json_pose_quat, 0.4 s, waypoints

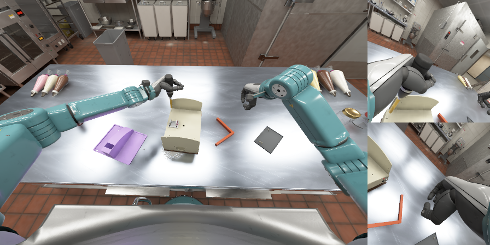R 519 -260 207, 0 0 -100, 100 0 0, 2, tips 18 34 106, 18 60 108, 6 44 74. L 605 18 237, 3 -97 -25, -100 -3 -2, 0, tips 14 -42 121, 21 -43 123, 6 -46 123. Base. Head 1 54. Camera 137 1 604, 58 1 -81, 1 -100 0
{"right": {"position": [0.519, -0.260, 0.207], "rotation": [0.002, 0.707, 0.707, 0.000], "gripper": 0.002, "thumb": [0.018, 0.034, 0.106], "index": [0.018, 0.060, 0.108], "middle": [0.006, 0.044, 0.074]}, "left": {"position": [0.605, 0.018, 0.237], "rotation": [0.421, 0.562, -0.557, 0.444], "gripper": 0.000, "thumb": [0.014, -0.042, 0.121], "index": [0.021, -0.043, 0.123], "middle": [0.006, -0.046, 0.123]}, "base": [0.000, 0.000, 0.000], "head": [0.012, 0.950]}

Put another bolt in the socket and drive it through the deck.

{"right": {"position": [0.518, -0.260, 0.207], "thumb": [0.018, 0.035, 0.107], "index": [0.018, 0.059, 0.108], "middle": [0.006, 0.044, 0.073]}, "left": {"position": [0.604, 0.018, 0.255], "rotation": [0.419, 0.564, -0.557, 0.443], "thumb": [0.029, -0.070, 0.105], "index": [0.016, -0.012, 0.099], "middle": [0.005, -0.038, 0.117]}}
